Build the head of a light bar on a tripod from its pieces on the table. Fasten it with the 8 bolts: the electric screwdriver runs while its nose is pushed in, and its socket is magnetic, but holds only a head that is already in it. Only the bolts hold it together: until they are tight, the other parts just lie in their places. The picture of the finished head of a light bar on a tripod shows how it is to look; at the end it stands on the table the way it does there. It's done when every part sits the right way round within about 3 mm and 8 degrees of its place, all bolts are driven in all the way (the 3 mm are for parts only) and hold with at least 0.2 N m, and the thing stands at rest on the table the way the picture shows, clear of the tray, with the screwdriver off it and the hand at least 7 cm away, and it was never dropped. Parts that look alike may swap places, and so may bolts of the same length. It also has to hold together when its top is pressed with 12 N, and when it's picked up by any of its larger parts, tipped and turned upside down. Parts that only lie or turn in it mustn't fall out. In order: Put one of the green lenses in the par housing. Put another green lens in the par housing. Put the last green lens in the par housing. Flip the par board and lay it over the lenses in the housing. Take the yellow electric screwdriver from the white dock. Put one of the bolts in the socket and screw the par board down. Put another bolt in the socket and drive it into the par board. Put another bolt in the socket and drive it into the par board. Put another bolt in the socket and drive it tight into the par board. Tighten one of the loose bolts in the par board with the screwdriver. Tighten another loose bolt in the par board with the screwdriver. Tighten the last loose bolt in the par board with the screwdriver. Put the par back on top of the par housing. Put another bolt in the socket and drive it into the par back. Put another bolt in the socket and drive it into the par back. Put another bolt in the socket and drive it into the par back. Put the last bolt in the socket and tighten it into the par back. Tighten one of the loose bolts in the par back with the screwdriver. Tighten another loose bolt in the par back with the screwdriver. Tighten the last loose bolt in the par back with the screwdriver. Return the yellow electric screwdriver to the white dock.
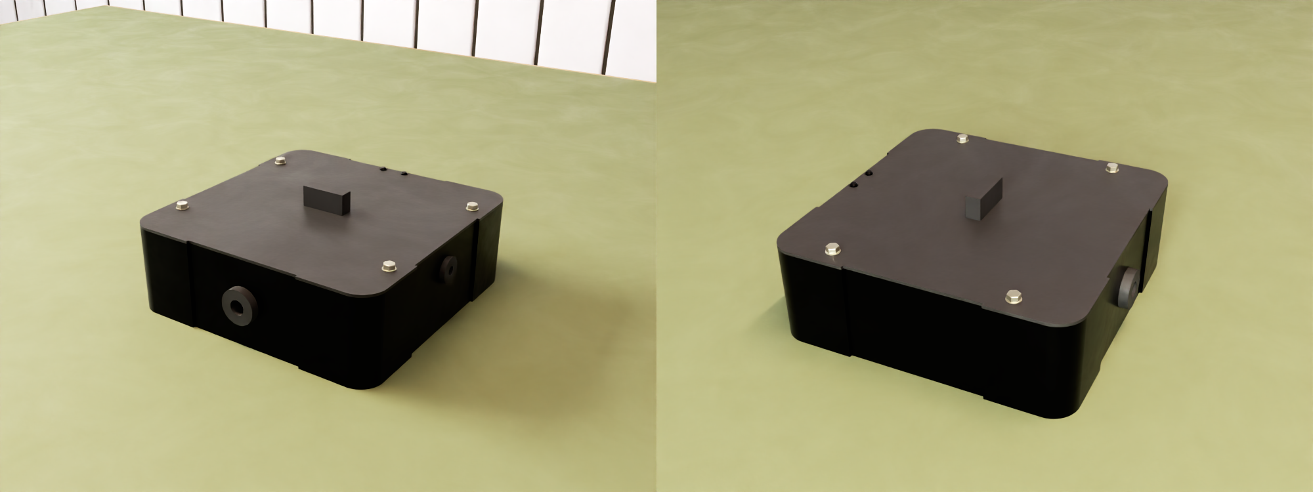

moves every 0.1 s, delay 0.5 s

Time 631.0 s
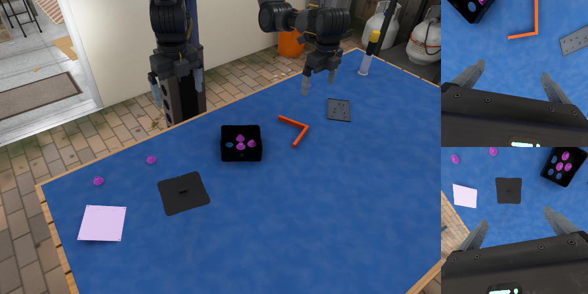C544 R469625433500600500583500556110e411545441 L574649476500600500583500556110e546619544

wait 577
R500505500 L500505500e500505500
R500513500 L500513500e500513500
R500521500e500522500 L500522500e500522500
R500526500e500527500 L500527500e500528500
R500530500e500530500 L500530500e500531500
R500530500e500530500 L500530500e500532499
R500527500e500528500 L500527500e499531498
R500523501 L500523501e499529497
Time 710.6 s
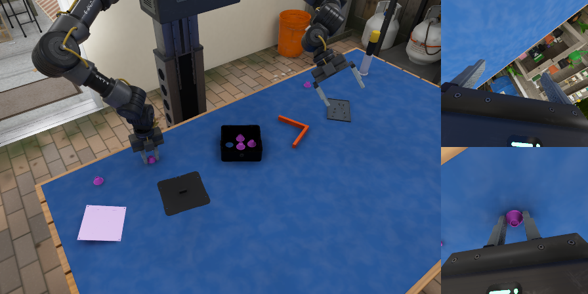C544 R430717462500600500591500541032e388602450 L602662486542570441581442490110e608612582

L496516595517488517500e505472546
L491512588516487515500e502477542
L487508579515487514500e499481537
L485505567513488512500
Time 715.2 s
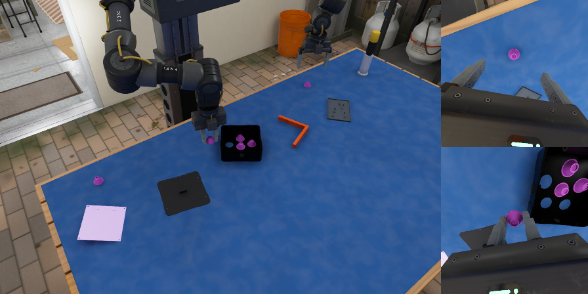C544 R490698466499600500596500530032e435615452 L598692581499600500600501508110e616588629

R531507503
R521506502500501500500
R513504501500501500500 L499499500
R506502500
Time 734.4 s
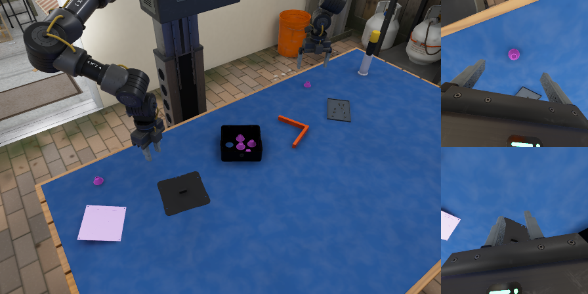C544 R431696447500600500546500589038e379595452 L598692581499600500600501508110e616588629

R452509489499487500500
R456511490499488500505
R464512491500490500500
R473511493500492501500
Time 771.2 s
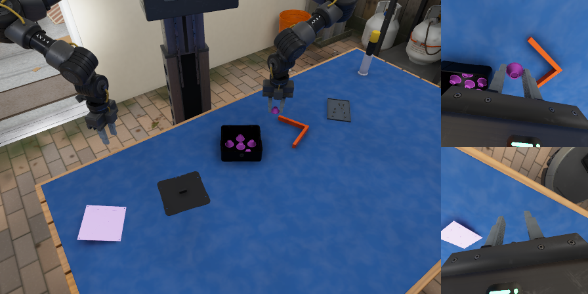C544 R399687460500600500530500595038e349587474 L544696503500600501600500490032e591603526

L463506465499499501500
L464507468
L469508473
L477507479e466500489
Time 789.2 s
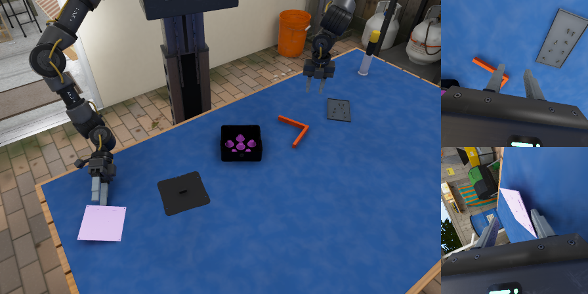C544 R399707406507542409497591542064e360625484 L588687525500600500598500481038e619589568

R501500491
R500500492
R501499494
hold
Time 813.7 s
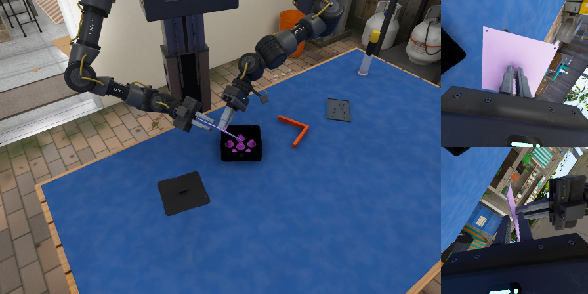C544 R487672459581501442545435562016e375645493 L496670451455565439463424447006e583609522

hold
hold
hold
hold
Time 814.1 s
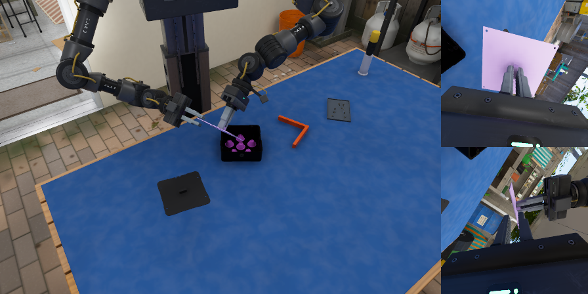C544 R478672465581501442545435562016e368644497 L496669451455565439463424447006e582609522

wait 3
R498501500500500502500 L501501501500501499500
R496502500501500505500 L502502502501502497500
R491504499502499509500 L503505505502504494500
R486506498503499514500 L504508508504506492500
R480507497505499519500 L506512511506508488500
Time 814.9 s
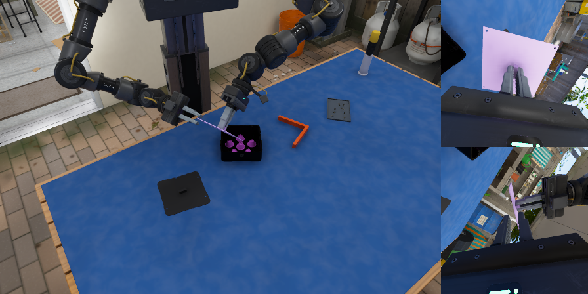C544 R477672466581501442545435562016e367644497 L496670451455565439463424447006e582609522

R475509498507498524500 L508514513507511485500
R471510498508496527500e476458478 L510516516508513484500
R468511497508495529500 L512517516509514483500
R467511497509494529500 L512517517510515483500
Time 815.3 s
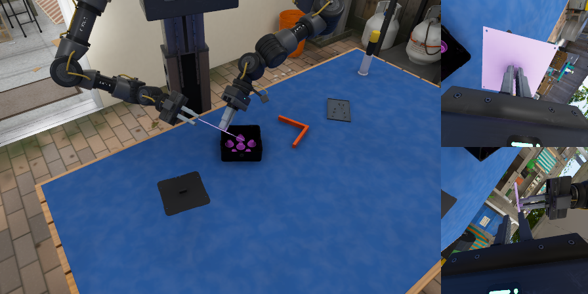C544 R473674465580515442554441560016e363639495 L497672453458571444452430447006e582607520

R467511497510493529500 L512517517511516484500
R466511498510492529500 L512516517511516486500
R465510498511491529500e514447466 L512516517512517487500
R464510498512491529500 L511516517512517487500
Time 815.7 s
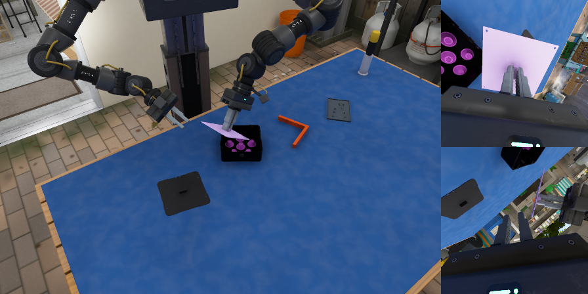C544 R463678464572546449569456558016e353624487 L501678459466584458431447450006e578600515

R463509498513491529500 L511516517512518488500
R463508499514490528500 L511518517513518489500e472494487
R465507499514490527500 L511519518514518490500
R469506499513491523500 L510518516513516491500
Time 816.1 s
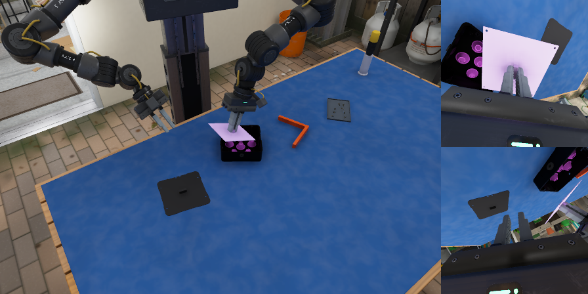C544 R449682464552577464576477561016e352603476 L506685466477595479412470463006e571595509

R473505500512493519500 L508517514511514493500
R480503500509495515500e522489489 L507514511509511495500
R487502501507496510500 L505510507506508497500
R494501501504498506500 L503506504504504499500
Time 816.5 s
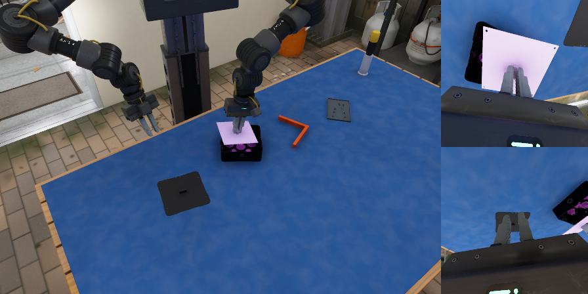C544 R434685463522596485572494570016e363589465 L510693473490599501402490484006e559593504

hold
hold
hold
hold
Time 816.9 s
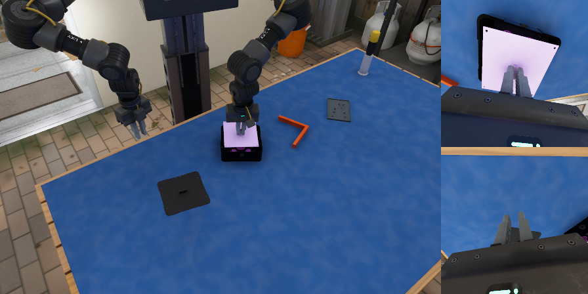C544 R425687463503600499566499575016e371585461 L513699477499599515400499500006e550595502

hold
hold
hold
hold
hold
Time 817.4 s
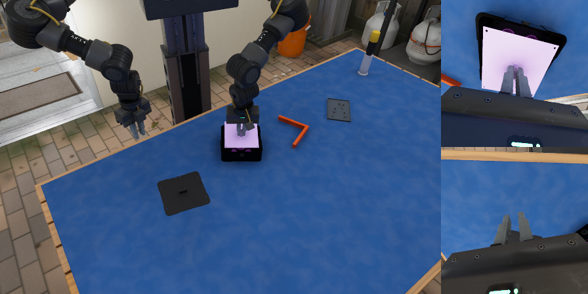C544 R424687463500600500566500575016e373585461 L514699478499599517400499500006e549595502

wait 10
L500500500
L500502500
L500505501500501499500
L500506501
L500506501
L501506501
L501505500
L500505500
L499505500
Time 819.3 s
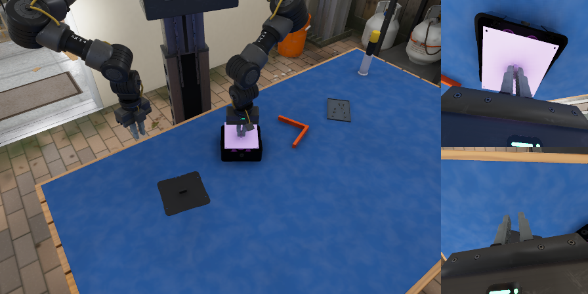C544 R424687463500600500566500575016e373585461 L514701478500599517400500501006e548596502

L500505499
L500504499
L500505499
L500505500499500500500
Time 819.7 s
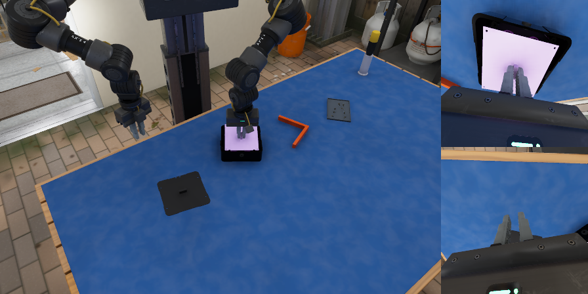C544 R424687463500600500566500575016e373585461 L514704478500599517400500501006e547598502

L500505501497500500500
L500505501496500500500
L500506501494500500500
L500506500492500500500
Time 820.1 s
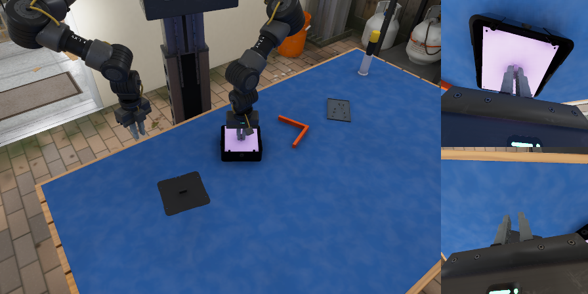C544 R424687463500600500566500575016e373585461 L514705478500599517400500501006e546600502

L500505500491500500500
L500505500492500500500
L500505500494499500500
L499504500
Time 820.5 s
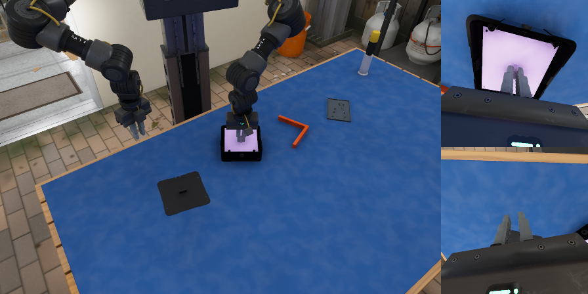C544 R424687463500600500566500575016e373585461 L514708478500599512400500501006e548601503

L500503500498500500500
L500503500
hold
hold
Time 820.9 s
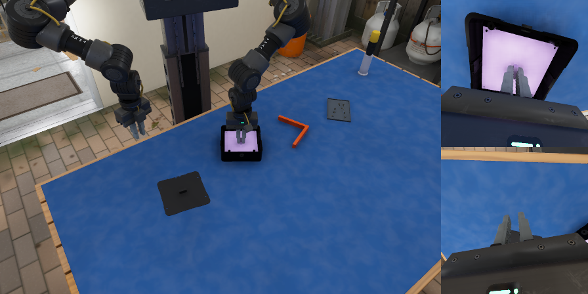C544 R424687463500600500566500575016e373585461 L514710478500600500400500501006e553602504

hold
hold
hold
hold
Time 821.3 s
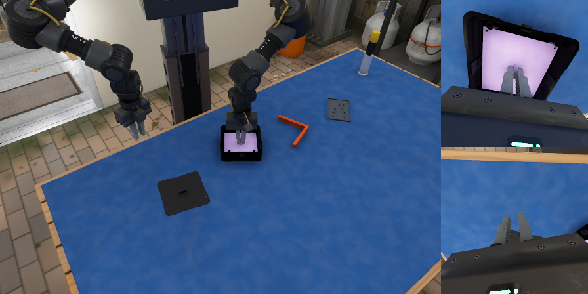C544 R424687463500600500566500575016e373585461 L514711478500600499400500501006e553603505

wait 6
L500501500500500500514
L500501500500500500510
hold
hold
hold
hold
hold
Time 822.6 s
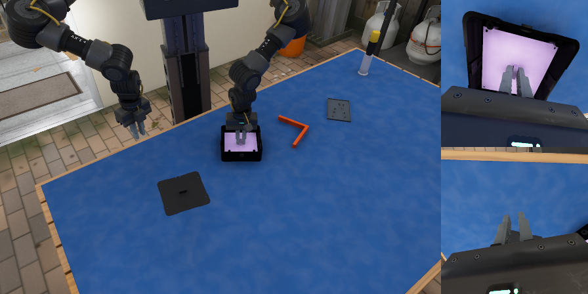C544 R424687463500600500566500575016e373585461 L513711478500600499400500501020e553603505

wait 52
L501499500
L501497500
L500493500
L500487501
L500481501
L501475500
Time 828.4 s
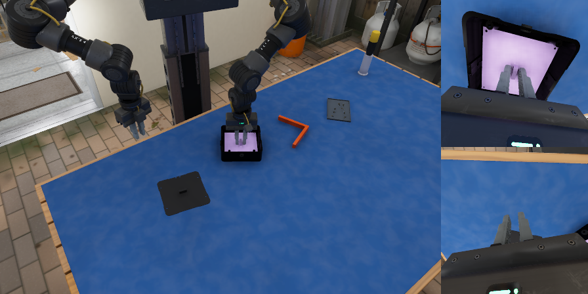C544 R424687463500600500566500575016e373585461 L514711478500600499400500501016e553603505

L501473501
L500474501
L499480501
L499485500
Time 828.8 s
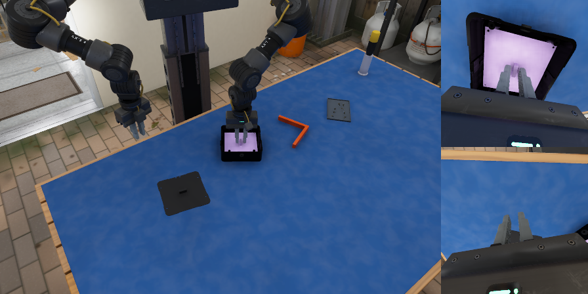C544 R424687463500600500566500575016e373585461 L514707478500600499400500501016e555600504

L499491500
L500496500
hold
hold
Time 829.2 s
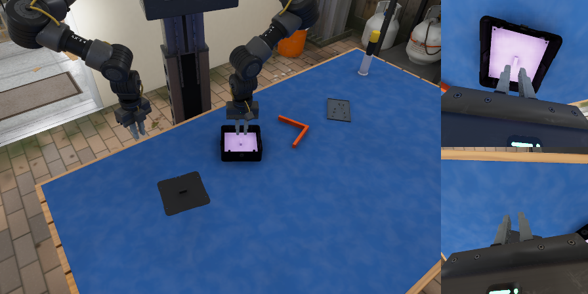C544 R424687463500600500566500575016e373585461 L514697478500600499400500501016e558593503

hold
hold
hold
B499500501
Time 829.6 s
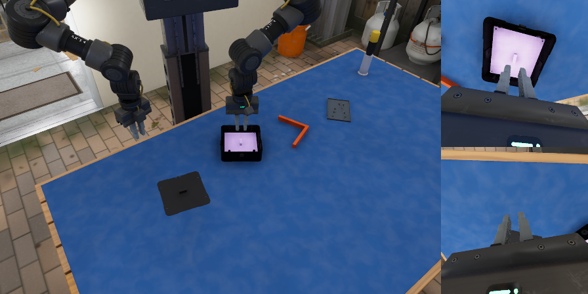C544 R424687463500600500566500575016e373585461 L514693478500600499400500501016e558591503

R502500499500499500500 L502500502 B495500508
R508500498500498500500 L507500504500498500500 B489500520
R517499498500496500500 L515499509500496500500 B481499533
R525498498500495500500 L521499513500495500500 B474499546
R527497499499495500500 L523499516499495500500e521496509 B468498555
R524498500499495500500 L519499515499495500500 B463498563
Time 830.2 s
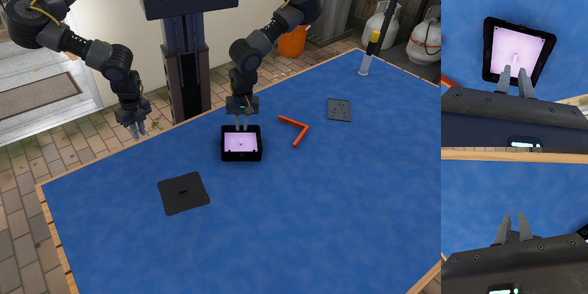C544 R425687463500600500565500576016e374585461 L514694479500600499400500500016e559591505

R521499500500495500500 L515499514500495500500 B458497571
R516499501500496500500 L510498512500496500500 B456497574
R514500502500497500500e516498500 L509500510500497500500 B454497578
R509500503 L506500507500498500500 B454497577
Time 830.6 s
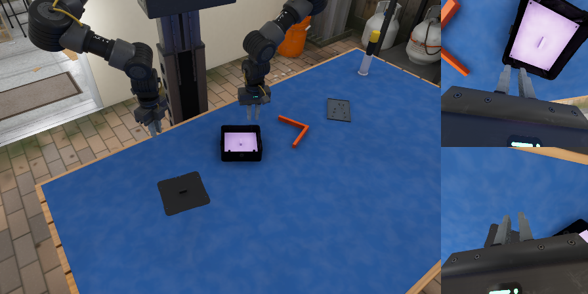C544 R445687468500600500550499587016e394585459 L530694500501600499402500482016e571590530

R505499501500499499500 L503499504 B455497577
R500500500 L500499501 B457497574
R495500498500501500500 L496500496 B460497567
R490501495500502500500 L494500491500502500500 B465498559
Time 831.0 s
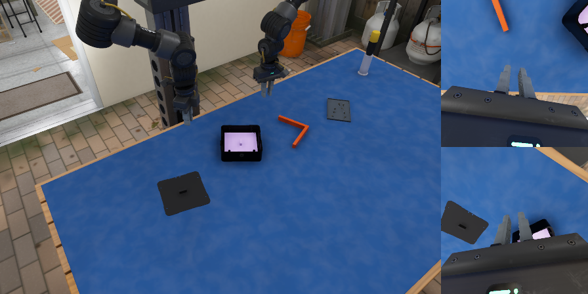C544 R474687489500600501521500598016e423586465 L545694545500600499412500453016e578590577

R486500492500503500500 L494500486500503500500 B471498549
R482501489500504500500 L493500481500504500500 B477499538
R481501488500505500500 L492501478501505500500 B484499526
R478502487500505500500 L491500476501506500500 B492499513
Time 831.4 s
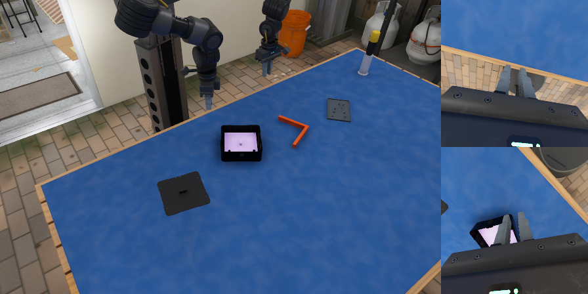C544 R487687510500600500500500600016e444585476 L544694580501600500424500435016e570590620

R478501487501505500500 L492500477500506500500 B501500507
R484501490501504500500 L494501482500504500500 B510500509
R496501496 L499501493500501500500 B520500519
R509501503500499501500 L505501505500498500500 B530500529
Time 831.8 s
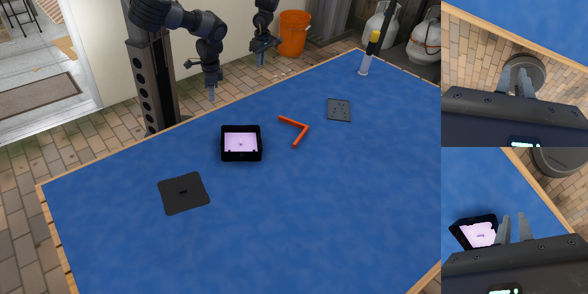C544 R484686517500600500496500600016e446585481 L539693589501600500427500432016e559591636

R517500507499497501500e517497507 L510502514500496501500 B539501538
R519500509499496501500 L509502517500496501500 B547502546
R517500509500496501500 L506502516500496500500 B555502551
R512501507500497500500 L503501512500497500500 B560503553
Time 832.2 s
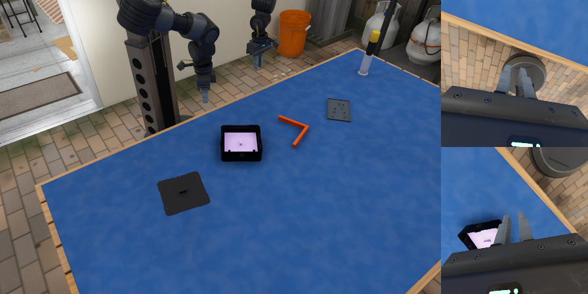C544 R486687512501600501497499600016e446586477 L542693584501600500426501433016e558591631

R508500505500497500500 L501500509500498500500 B565503560
R508501505500497500500 L502500508500498500500 B567504562
R506499506 L501500508 B571504564
R505500506500499500500 L502501507 B570504563
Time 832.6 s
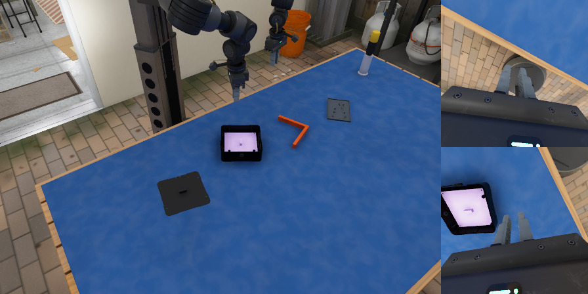C544 R526687516500600500479500598016e488585475 L567694597501600500440501420016e576591644

R502500503 L501501503 B567504561
R498499500 L499499500 B565504559
R495498497500501500500 L498498497 B561504555
R495499495500502500500 L499499495500501500500 B556503549
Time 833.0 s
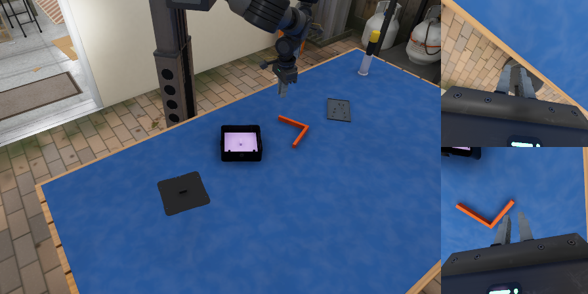C544 R568687524500600500461500592016e543585479 L593693611501600500455501410016e597591662

R495500494500502500500 L501500492500502500500 B548502541
R492499491500503500500 L501499489500503500500e502497488 B539502534
R490498488500503499500 L500498488500503500500 B531501528
R489498487500503499500 L500497487500503499500 B521501518
